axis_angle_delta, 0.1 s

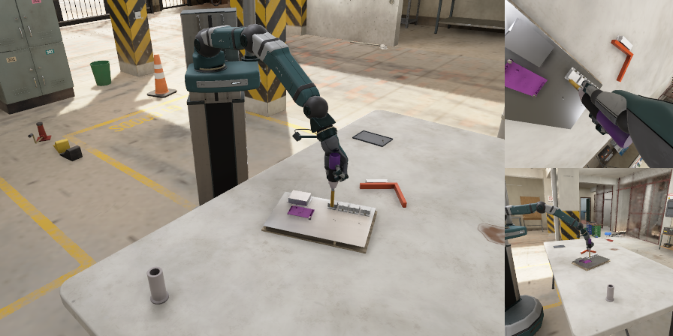R 746 401 154, 85 -13 -51, -27 73 -63, 0, tips 72 92 78, 22 50 84, 5 42 72. Base. Camera 1847 144 815, -88 1 -48, 3 100 -4

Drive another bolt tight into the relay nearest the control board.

position: -0.1 0.0 0.0; rotation: -0.16 0.98 0.10 0.2; thumb: -0.8 0.3 0.2; index: 0.0 -0.2 -0.6; middle: 0.0 0.2 -0.6
base: 0.0 0.0 0.0
